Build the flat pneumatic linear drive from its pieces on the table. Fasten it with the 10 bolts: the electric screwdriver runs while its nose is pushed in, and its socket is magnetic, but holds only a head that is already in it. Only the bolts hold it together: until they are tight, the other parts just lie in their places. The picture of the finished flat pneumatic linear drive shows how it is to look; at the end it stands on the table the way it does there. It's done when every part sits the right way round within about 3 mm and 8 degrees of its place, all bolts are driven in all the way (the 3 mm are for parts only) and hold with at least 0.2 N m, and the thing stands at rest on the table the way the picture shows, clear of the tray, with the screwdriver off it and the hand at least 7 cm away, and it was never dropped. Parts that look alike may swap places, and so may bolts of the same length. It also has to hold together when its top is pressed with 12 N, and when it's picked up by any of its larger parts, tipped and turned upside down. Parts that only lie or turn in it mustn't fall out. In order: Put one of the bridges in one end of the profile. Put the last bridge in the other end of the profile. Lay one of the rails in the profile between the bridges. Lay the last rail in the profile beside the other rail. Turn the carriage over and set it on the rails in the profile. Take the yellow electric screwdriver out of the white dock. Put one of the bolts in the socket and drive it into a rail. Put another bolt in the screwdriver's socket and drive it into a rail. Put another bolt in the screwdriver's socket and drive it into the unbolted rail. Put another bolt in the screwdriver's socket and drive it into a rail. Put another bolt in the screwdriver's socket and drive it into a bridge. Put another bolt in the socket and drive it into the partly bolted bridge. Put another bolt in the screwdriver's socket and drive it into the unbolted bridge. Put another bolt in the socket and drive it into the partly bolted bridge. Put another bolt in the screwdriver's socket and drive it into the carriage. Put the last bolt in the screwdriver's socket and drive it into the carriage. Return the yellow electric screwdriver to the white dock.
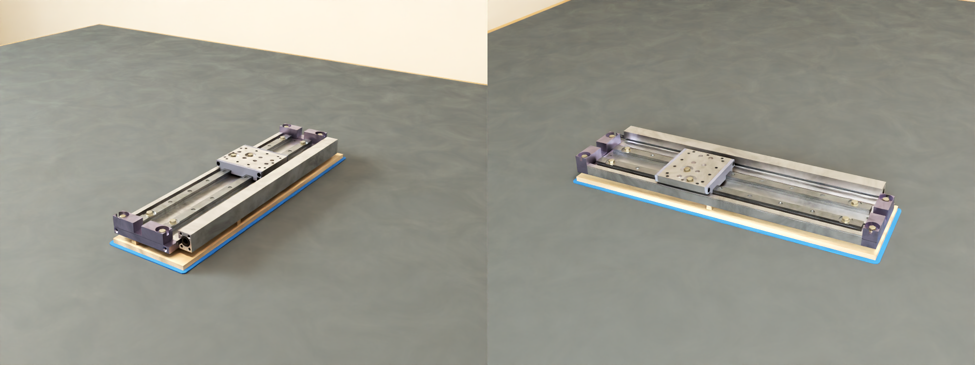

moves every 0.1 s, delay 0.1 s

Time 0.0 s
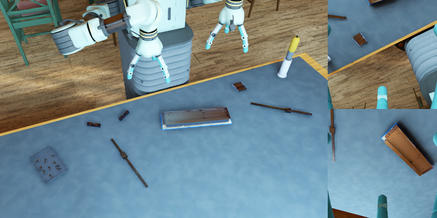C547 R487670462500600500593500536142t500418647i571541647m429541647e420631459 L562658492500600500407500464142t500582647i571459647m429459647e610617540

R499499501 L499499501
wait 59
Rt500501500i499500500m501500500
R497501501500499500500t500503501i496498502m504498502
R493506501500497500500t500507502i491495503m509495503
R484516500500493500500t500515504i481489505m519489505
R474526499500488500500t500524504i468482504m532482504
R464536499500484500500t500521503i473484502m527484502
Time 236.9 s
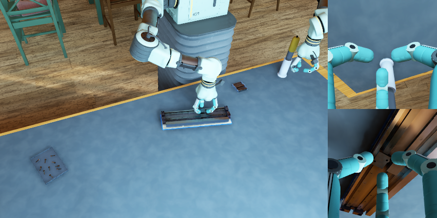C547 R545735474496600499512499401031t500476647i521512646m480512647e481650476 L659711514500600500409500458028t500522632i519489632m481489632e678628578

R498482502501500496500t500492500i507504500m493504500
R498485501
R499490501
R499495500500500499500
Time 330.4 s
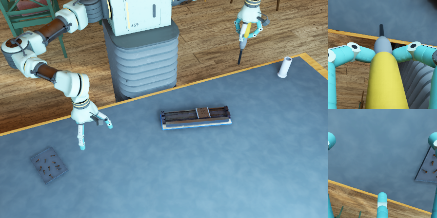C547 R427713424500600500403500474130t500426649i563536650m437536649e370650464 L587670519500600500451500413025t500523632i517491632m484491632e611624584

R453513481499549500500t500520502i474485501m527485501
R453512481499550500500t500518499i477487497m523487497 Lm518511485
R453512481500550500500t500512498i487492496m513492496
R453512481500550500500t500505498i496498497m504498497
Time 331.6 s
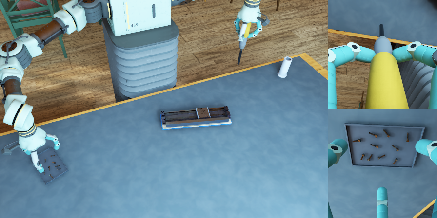C547 R384726404500600500480500598107t500437647i553531647m447531647e361658471 L586670518500600500451500413025t500523632i517491632m484491632e611624584

hold
hold
R500498501 Lm518510486
hold
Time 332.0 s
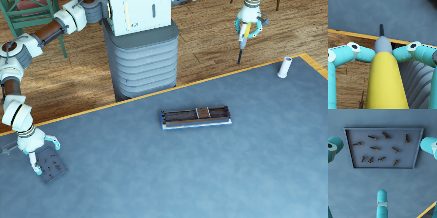C547 R383727404500600499482501598115t500434646i557533646m443533647e361658471 L586670519500600500451500413025t500523632i517491632m484491632e611624584

hold
hold
hold
hold
hold
hold
hold
hold
Lm518511486
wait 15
R500499502t500503500i499499500
R500500503500502500500t500507501i494497501m505497501
R501501506500504500500t500512501i487493501m512493501
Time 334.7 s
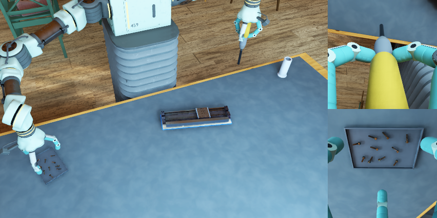C547 R383727404500600499481501598114t500436646i556532646m443533647e361658471 L586670518500600500451500413025t500523632i517491632m484491632e611624584

R502504509500506500500t500519500i476486500m524486500
R504507513500509500500t500518499i477487498m523487498
R505509515500512500500t500525495i471483492m529483492
R506510516500513500500t500520495i479488492m522488492
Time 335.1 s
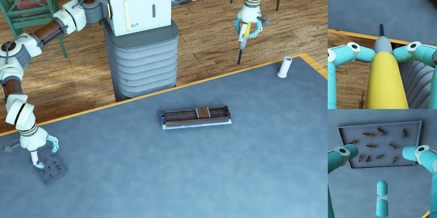C547 R384729407500600499490501600062t500457646i531518646m467519646e360659473 L586670518500600500451500413025t500523632i517491632m484491632e611624584

R506510517500514500500t500522491i479488489m521488490
R507510518500513500500t500513493i489494489m511493492
R506509517500513500500t500495497i507504494m494503493
R505509515500511500500t500485498i509505498m492504496
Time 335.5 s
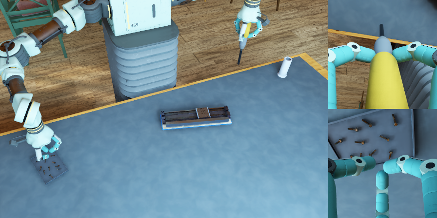C547 R387733413500600499507501600011t500481637i509505633m490506635e357660476 L586670518500600500451500413025t500523632i517491632m484491632e611624584

R503507512500509500500t500493496m493504499
R502504509t500502495
R500501504500503499500t500506497
Rt500505499
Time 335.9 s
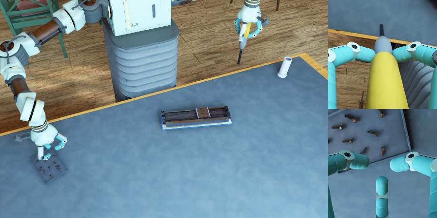C547 R388735417499600499517501598029t500473633i518510632m482510633e355661478 L586670519500600500451500413025t500523632i517491632m484491632e611624584

Rt500504500
Rt500504500
Rt500502500 Lm517511487
hold
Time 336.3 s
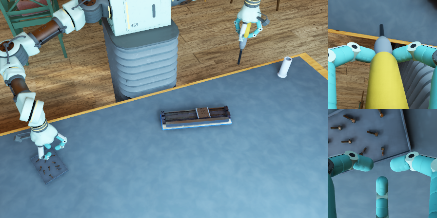C547 R388736417500600499518500598026t500478632i518510633m482510633e355661478 L586670518500600500451500413025t500523632i517491632m484491632e611624584

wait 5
R500501501t500501499i498499499m502499499
R500506501t500503498i496497497m505498497
R500512501500501500500t500506497i492495495m508496495
R500519501500502500500t500509496i489494493m511494493
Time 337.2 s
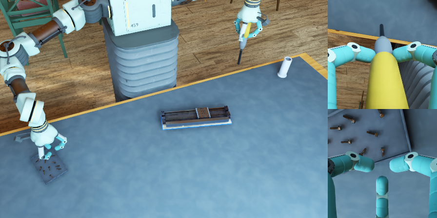C547 R388737417500600499518500598022t500480632i516509631m484509632e355662478 L586670519500600500451500413025t500523632i517491632m484491632e611624584

R501520501i490495494m510494494
R501518502t500497503i505503505m495503505
R500512501500501500500 Lm517510487
R499508501
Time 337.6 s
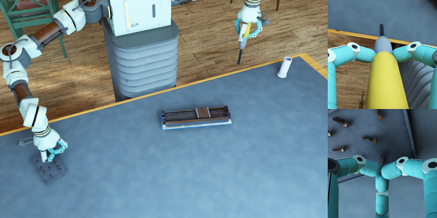C547 R388744417500600500520500598005t500487629i508504627m492505627e356665477 L586670518500600500451500413025t500523632i517491632m484491632e611624584

R499504501
R499503501m496502503
Rm495502503 Li479513481
Rm495502504
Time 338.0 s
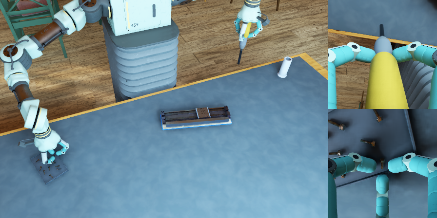C547 R388745417500600500521500598017t500482632i515509632m487508630e357666477 L587670519500600500451500413025t500523632i517491632m484491632e611624584

Rm494502505
Rt500505500i496498500m500499504 Li480514481
hold
Rt500505500i496497500m501499503
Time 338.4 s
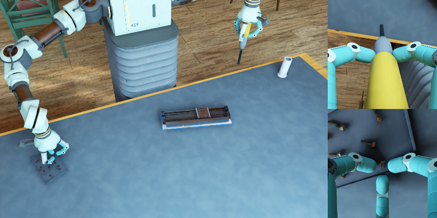C547 R388745417501600500521500598016t500483632i514508633m487508630e357666477 L586670519500600500451500413025t500523632i517491632m484491632e611624584

Rt500504500i496497500m501499503
Rt500504500i496497500m501499503
Rt500504500i496498500m501499503
Rt500504500i495498500m501499503
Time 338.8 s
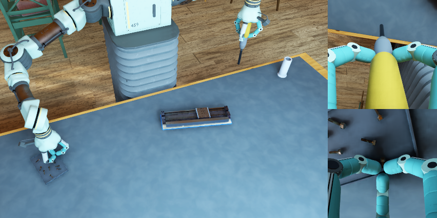C547 R388745417501600500521500598006t500489632i509505633m490507630e357666477 L587670519500600500451500413025t500523632i517491632m484491632e611624584

Rt500504500i495498500m501498502
Rt500501500i499500500m502498503
Rt500500499i500500499m499500502
Rt500504496i494496495m502498499
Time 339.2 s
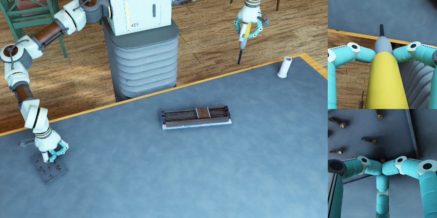C547 R389745417501600500521500598001t500492633i506504634m491506631e357666477 L587670519500600500451500413025t500523632i517491632m484491632e611624584

R497504501t500505497
R497503501t500504498
R498500501m500500501
R498498501
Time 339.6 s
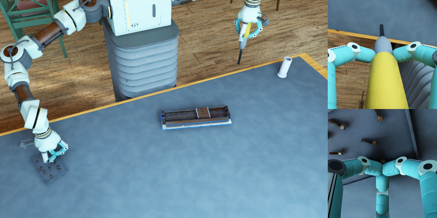C547 R388745417501600500521500598000t500493633i506504633m492505629e357666477 L587670519500600500451500413025t500523632i517491632m484491632e611624584

R498494501i495495496
R498489501
R499482501m501499500
R499480501
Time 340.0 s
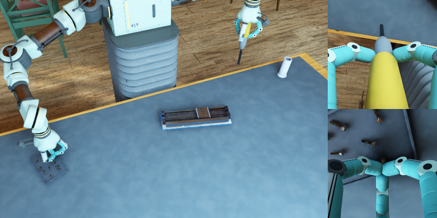C547 R388744417500600500521500598000t500493633i506504633m491505630e356665477 L586670518500600500451500413025t500523632i517491632m484491632e611624584

R499483502
R500488501
Ri496495496
hold
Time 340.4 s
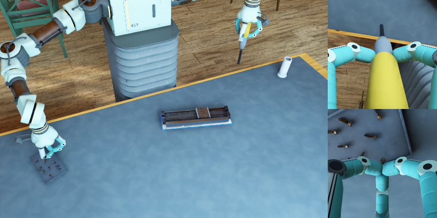C547 R387738417500600500521500598000t500493633i506504633m492505630e355663478 L586670519500600500451500413025t500523632i517491632m484491632e611624584

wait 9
Ri496494496
hold
hold
Rt500504497
hold
hold
hold
L498499499500501501500
L495500495500502502500
R500497501500499500500 L489503488499505504500
